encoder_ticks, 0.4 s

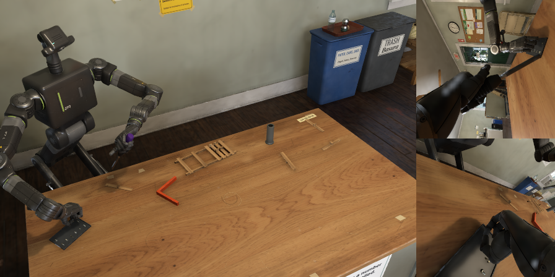R joints 65 54 -75 60 116 -87 -112, 453 -383 779, 0 0 -100, -36 93 0, 0, tips 18 40 106, 20 52 107, 7 43 65, -10 41 58, -21 40 52. L joints 71 19 -65 87 -101 29 118, 582 -116 1024, 70 -44 -56, 28 89 -36, 0, tips 64 -97 79, 21 -33 80, 5 -28 68, -11 -27 63, -29 -45 75. Torso joints 271. Base. Camera 1609 -868 2001, -50 63 -59, 81 59 -5
2791,2668,1191,2731,3363,1056,775,0,18,40,106,20,52,107,7,43,65,-10,41,58,-21,40,52,2851,2265,1312,3041,896,2378,3394,0,64,-97,79,21,-33,80,5,-28,68,-11,-27,63,-29,-45,75,271,0,0,2048

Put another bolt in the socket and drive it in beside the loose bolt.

2795,2672,1193,2739,3363,1052,782,0,19,54,96,22,37,97,7,44,63,-10,42,56,-21,41,51,2853,2265,1311,3041,896,2381,3396,0,64,-96,80,21,-34,78,5,-29,65,-11,-28,61,-29,-45,74,271,0,0,2048
